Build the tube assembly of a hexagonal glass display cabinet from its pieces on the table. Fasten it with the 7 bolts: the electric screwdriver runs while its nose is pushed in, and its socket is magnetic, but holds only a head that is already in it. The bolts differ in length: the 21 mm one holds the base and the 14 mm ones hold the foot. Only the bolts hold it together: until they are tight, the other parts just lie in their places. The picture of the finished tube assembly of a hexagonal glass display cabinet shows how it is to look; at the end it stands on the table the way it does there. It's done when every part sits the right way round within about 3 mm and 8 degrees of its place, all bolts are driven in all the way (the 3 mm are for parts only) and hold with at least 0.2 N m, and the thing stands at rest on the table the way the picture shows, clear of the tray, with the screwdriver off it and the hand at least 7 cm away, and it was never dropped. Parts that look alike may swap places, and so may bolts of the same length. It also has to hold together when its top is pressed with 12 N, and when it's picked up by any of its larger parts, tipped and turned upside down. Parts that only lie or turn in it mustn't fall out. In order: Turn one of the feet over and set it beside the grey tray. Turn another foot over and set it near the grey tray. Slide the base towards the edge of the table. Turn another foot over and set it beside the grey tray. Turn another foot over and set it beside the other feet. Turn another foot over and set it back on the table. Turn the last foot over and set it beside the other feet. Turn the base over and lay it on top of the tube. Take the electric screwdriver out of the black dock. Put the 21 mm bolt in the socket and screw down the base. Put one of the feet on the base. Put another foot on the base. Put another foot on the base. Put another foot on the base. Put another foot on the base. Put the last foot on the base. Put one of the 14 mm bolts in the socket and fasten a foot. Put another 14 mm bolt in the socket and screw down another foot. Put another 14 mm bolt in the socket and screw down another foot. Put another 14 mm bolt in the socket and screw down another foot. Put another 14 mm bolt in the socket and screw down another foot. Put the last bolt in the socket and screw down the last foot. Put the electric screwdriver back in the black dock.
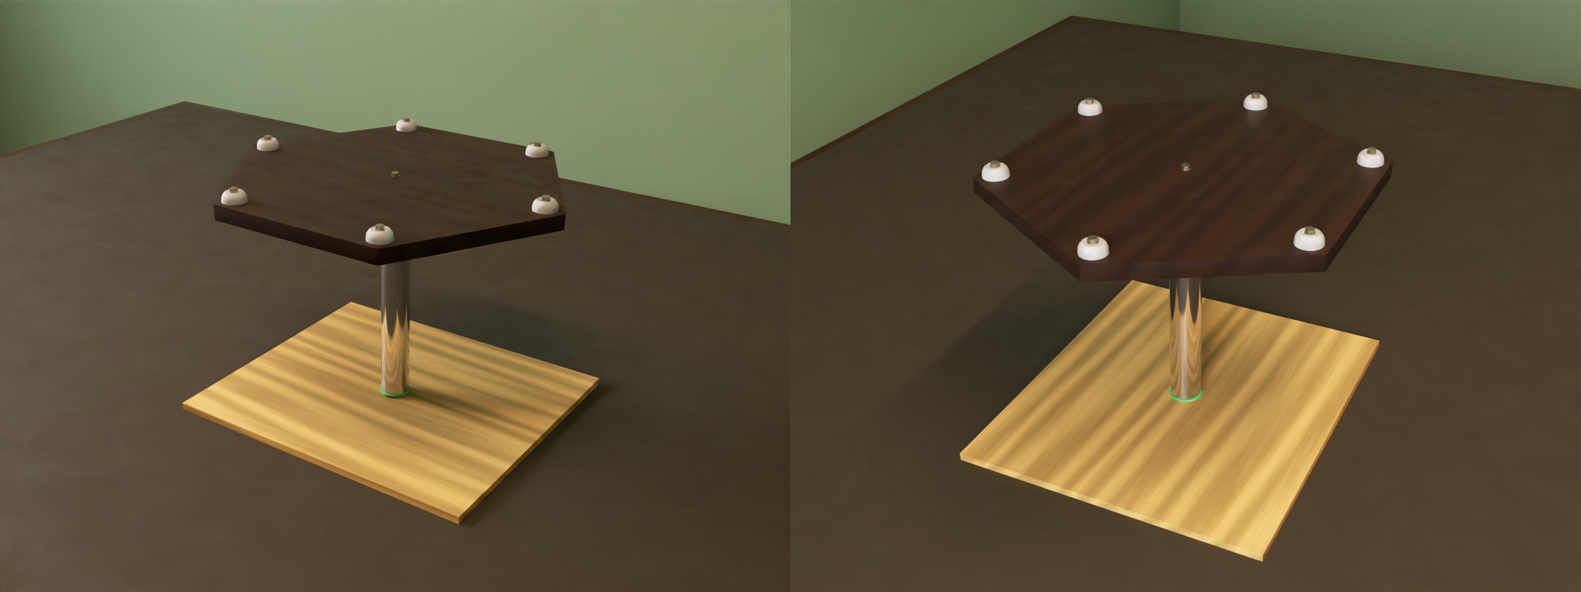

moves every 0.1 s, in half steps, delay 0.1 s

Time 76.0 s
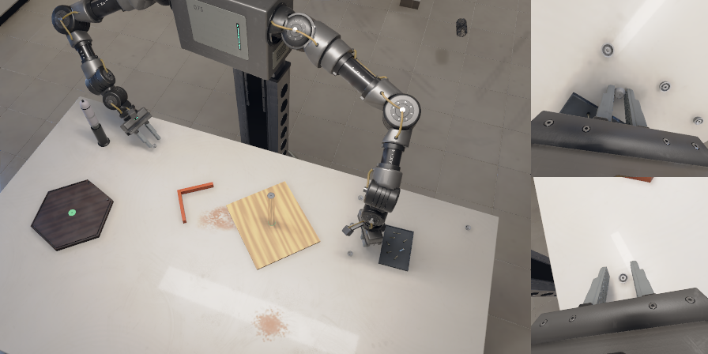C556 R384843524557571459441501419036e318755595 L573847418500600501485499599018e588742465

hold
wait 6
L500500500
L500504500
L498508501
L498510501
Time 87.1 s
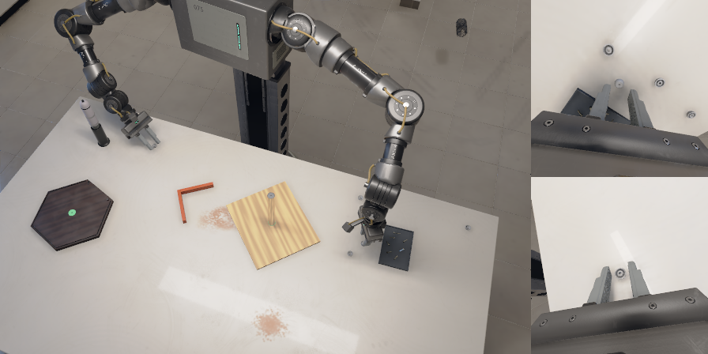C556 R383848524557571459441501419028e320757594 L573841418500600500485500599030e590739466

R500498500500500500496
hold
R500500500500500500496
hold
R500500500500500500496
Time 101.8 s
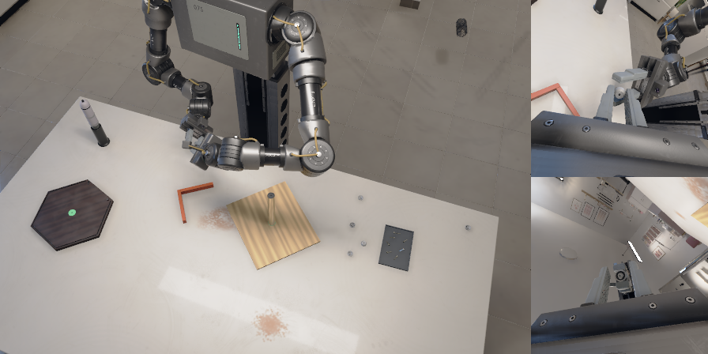C556 R430804485499486401571570489033e384813594 L432802486450560563551462577018e528763444

R484512541502500506540 L544480475496500495500
R478502530508500517540 L567482469492498491500
R473488509514500530540 L589488467490496485500
R468470477518498542530 L600494468488496482500
R468458454522496549500e452484446 L602500474485496481500
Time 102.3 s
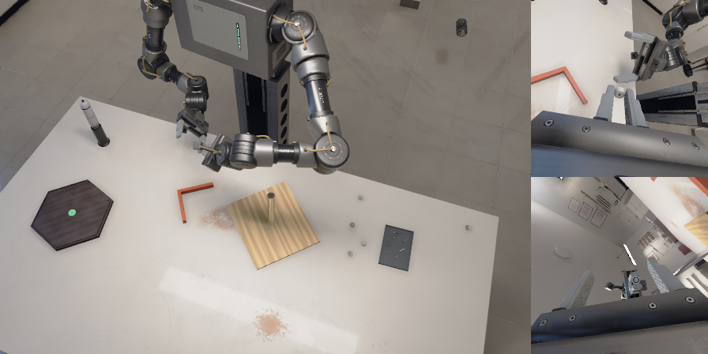C556 R426805492501491400562578493094e378811600 L445799479453566559548462580018e539756443

R467450440522492556500 L605508477484496480500
R465448438525490562500 L609512476484494480500e578454514
R462448443525488562500 L610518473484494480500e578446517
R463448451526484564500 L610520473485494481500
R465456456525480562500 L607524473485494481500
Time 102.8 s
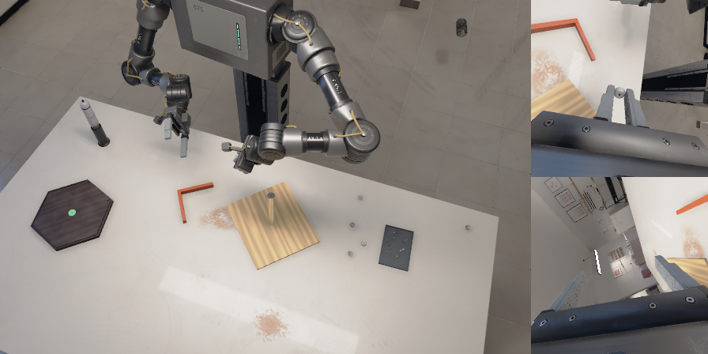C556 R417793478506513401517598514110e366805583 L472801472462580547537467587018e559744445

R466460461523478561500 L607528473485494481500e568468530
R471466470520478551500 L595526477486496483500e557464526
R476474480517480540500e383360422 L574522484489496486500
R482478487514482533500 L558518486491496489500
R482484491512482531500e413320421 L555520489490496490500
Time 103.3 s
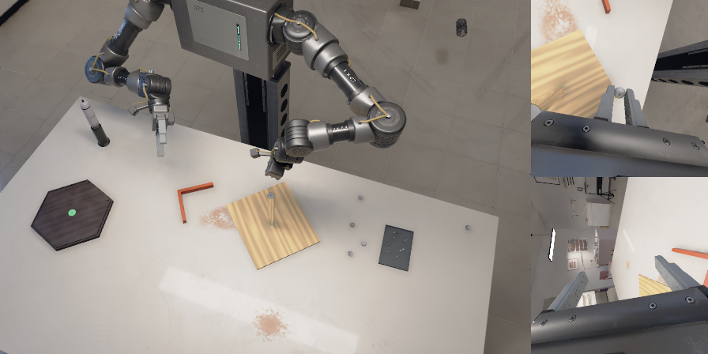C556 R410783469512535407467590529110e341782562 L496807466472589535529473592018e575736452

R478484492514482533500e438310417 L563526485490496490500
R477488493516480533500 L569532480488496489500
R475486494518476535500 L575536478487496487500
R469486497521470542500 L583542479486494486500
R464482500522464549500 L590546481485494484500
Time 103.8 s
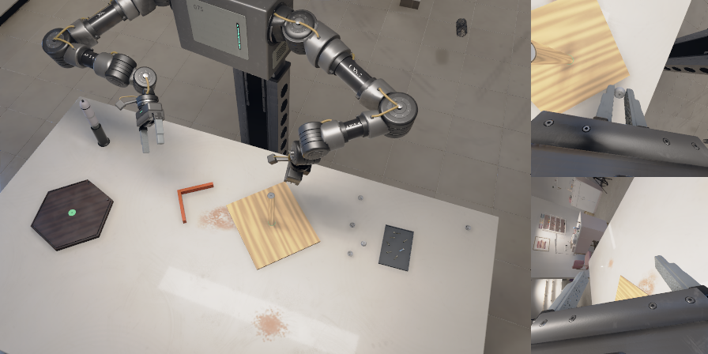C556 R404778466515547413438573529110e328740544 L512814462480595526524479595018e583734459

R460478504521458552500 L595548480485492484500
R462480510522454549500 L595550480483492485500
R463484515522452546500 L595554480483494485500
R465486520520450543500 L596558479483494485500
R466488528518448542500 L589558480484494487500
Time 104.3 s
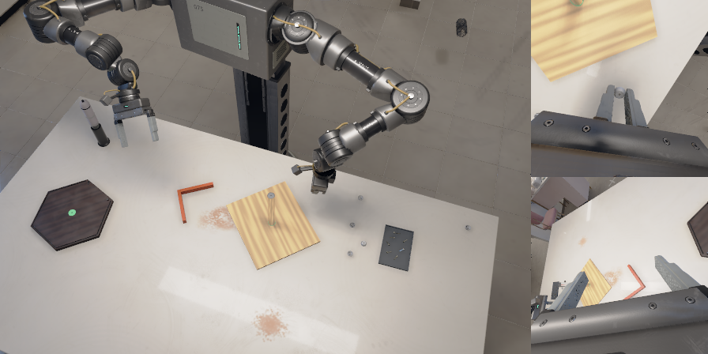C556 R395773468519568429407535510110e326715543 L535826457491599512516490598018e593732468

R466488535517446540500 L577556481486494489500
R466488543518450535500 L563558485488496492500
R463488550520460528500 L545556489491496495500
R457484558521484519500 L525550493495498497500
R453478566521508514500e500444528 L510542497
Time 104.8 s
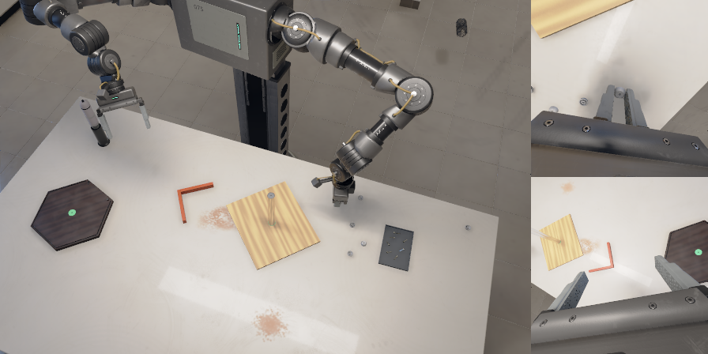C556 R387770476521583448404507474110e324703549 L553840453499600502512498599018e596732473

R450476569519534508500e504434530 L503530500
R447476568518552503500 L503518500
R441480563515564503500e509442527 L500508500
R432486555514568504500e516432526
R422490547511570504500e521426526
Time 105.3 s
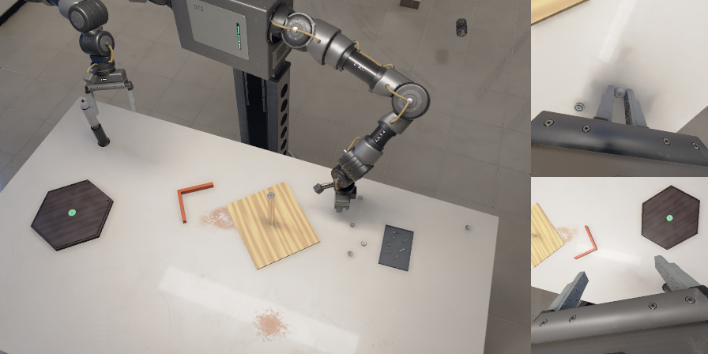C556 R373764494502592461400502499110e325689557 L555848452500600500511500599018e595735471

R415492541508572507500e523434522
R410498529505570509500e523446512
R404504518500570510500e521462501 L500500500
R400508506499570511500
R398514498496568514500
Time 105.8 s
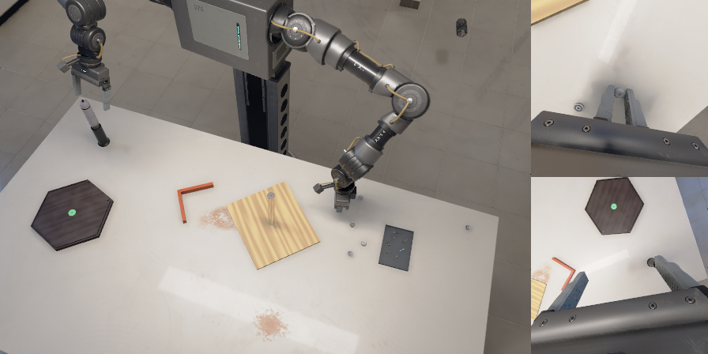C556 R352763503477593473418496557110e329675562 L555848452500600500511500599018e595735472

R397520488493564513500e509510470
R400526481491558515500e517502463
R399528474487556516500
R395528469485554517500
R403528465487548516500
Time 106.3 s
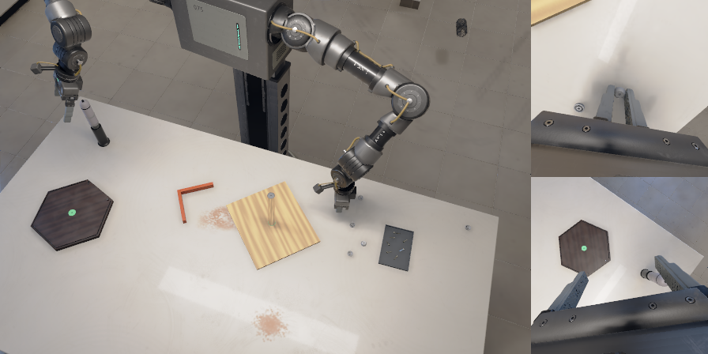C556 R326768500455588486460494591110e332677555 L555848452500600500511500599018e595735471

R415526468489538514500e508532455
R440520474490526510500
R463514483493516508500
R485506491
hold
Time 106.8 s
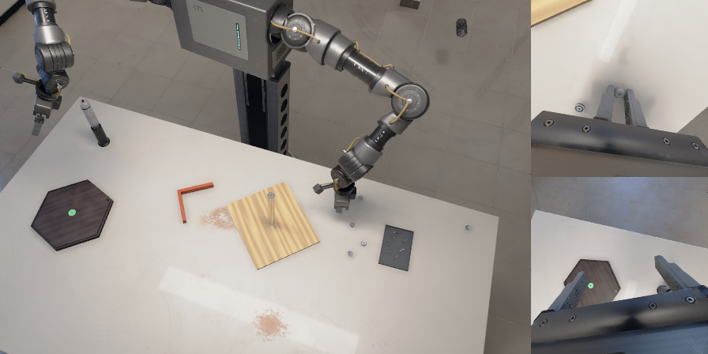C556 R308773493444583494489500599110e333684546 L555848452500600500511500599018e595735471

hold
R500502500500500500500
hold
hold
hold
hold
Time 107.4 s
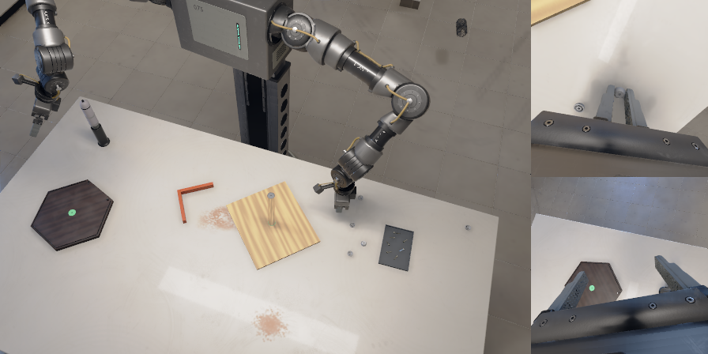C556 R307774493443582494490500600110e333684545 L555848452500600500511500599018e595735471

L500502500
L502506499
L502508499
L500506500
L500504500
L500504500
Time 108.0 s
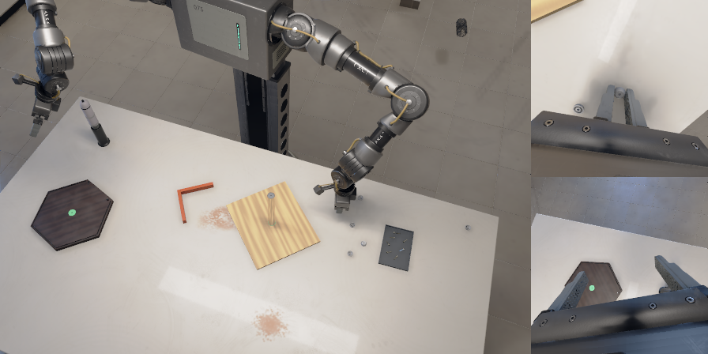C556 R307774493443582494490500600110e333684545 L555850452500600500511500599018e595736471

L500506500
L500506500
L500508500
L500500500
hold
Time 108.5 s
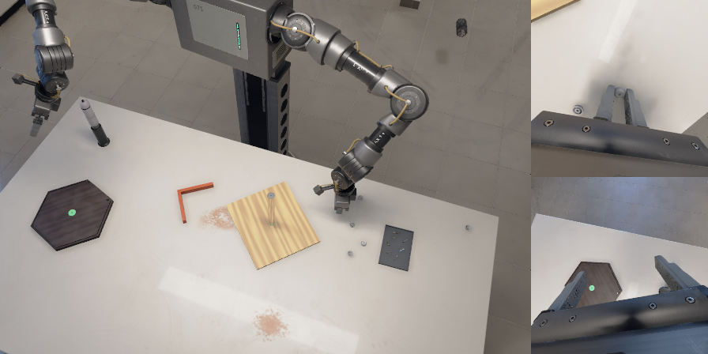C556 R307774493443582494490500600110e333684545 L555850452500600500511500599018e594736471

hold
hold
hold
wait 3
L500498500500500500512
hold
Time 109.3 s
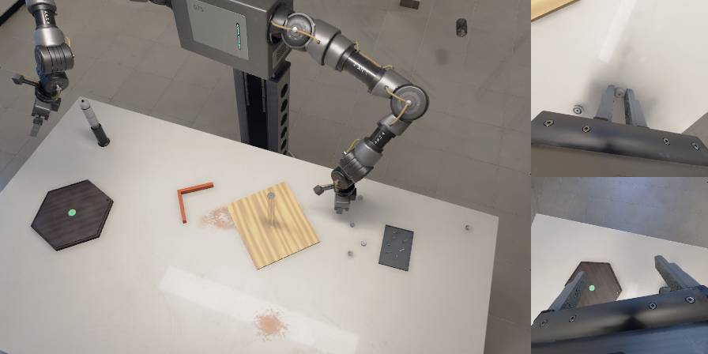C556 R307774493443582494490500600110e333684545 L555850452500600500511500599018e594736471

hold
L500500500
L500494500
L499484498
L499468498
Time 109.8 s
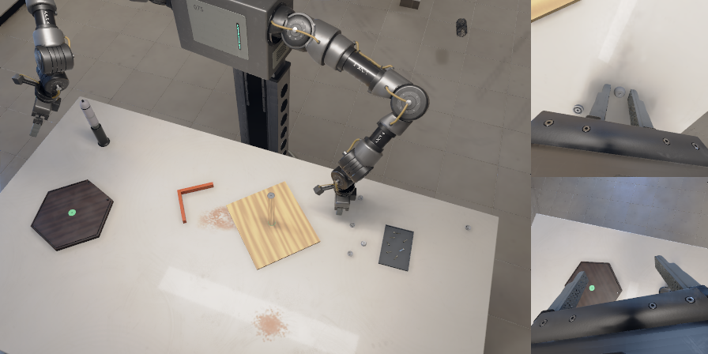C556 R307774493443582494490500600110e333684545 L555850452500600500511500599030e595736471

L498454501
L498458501
L498476501
hold
hold
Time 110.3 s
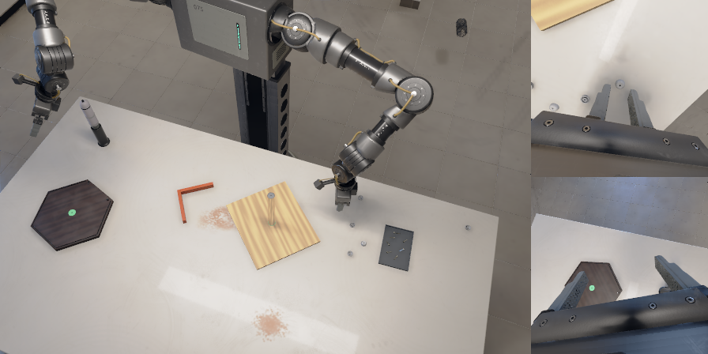C556 R307774493443582494490500600110e333684545 L555841451500600500511500599030e597731473

hold
hold
hold
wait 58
B500500501
R504500492500498500500 L507500505 B500500509
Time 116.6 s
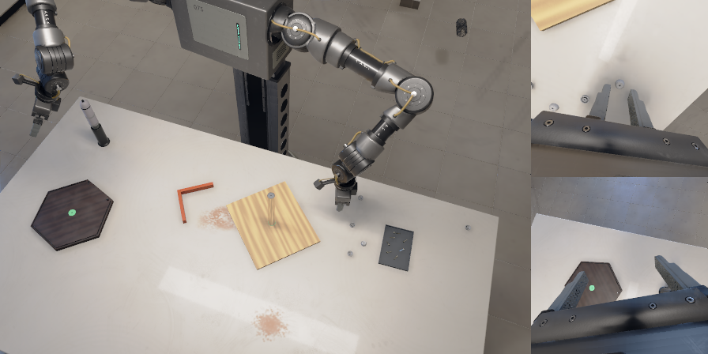C556 R307774493443582494490500600110e333684545 L555841451500600500511500599030e597732473

R514500473500496500500 L521500514500496500500 B500500524
R530498448500492500500 L541500529500490500500 B500500540
R546496430500488500500 L554502538500486500500 B500500553
R553496432500486500500 L552502543500488500500 B500500562
R548498445500488500500 L543500540500490500500 B500500567
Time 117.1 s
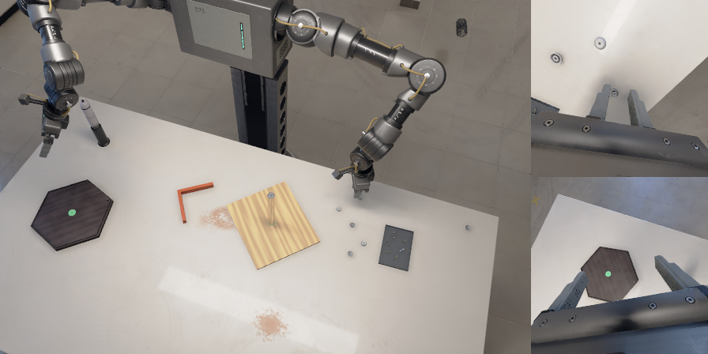C556 R323774467445582485474500597110e342685524 L574841467501600500494500600030e610728492

R532500464498492501500 L526498533498492501500 B500500568
R516500482 L512498521 B500500566
R502500496 L501498507 B500500561
R486500511500502500500 L493498488500502500500 B500500550
R466500525500506500500e477492516 L483498470500506500500 B500500538
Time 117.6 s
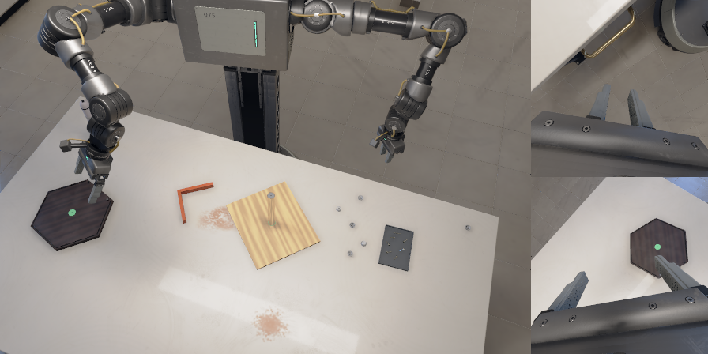C556 R364774426452582469445500584110e366686489 L603841504500600500464500593030e628723534

R445502537500510500500 L474498455502510499500 B500500523
R431502545500512500500 L468498444502512499500
R428502548502512499500 L467498440500512500500
R442502539502510499500 L471498451500510500500
R468500524500506500500 L483500473500508500500
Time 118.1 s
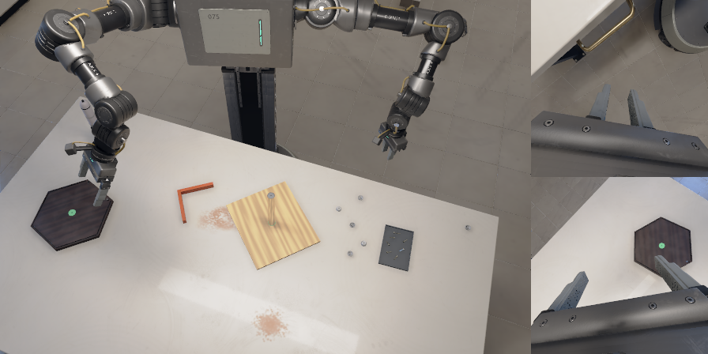C556 R363774427452582469446500584110e363685486 L602841502500600500464500593030e629729539

R489498512 L496502488
R497496505500502500500 L500502497
hold
hold
hold
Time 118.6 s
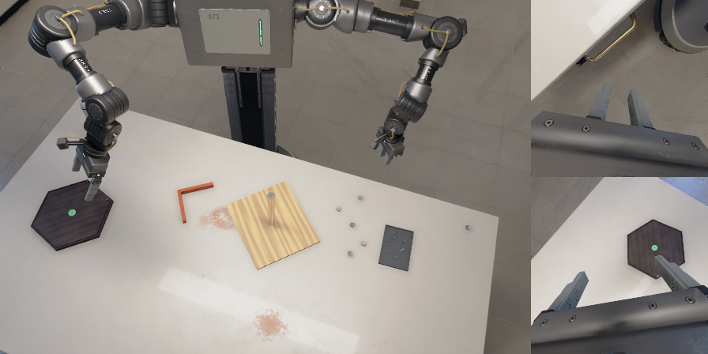C556 R359773431451582471448500586110e359685489 L600841499500600500468500595030e629732536

L500500500
hold
hold
hold
hold
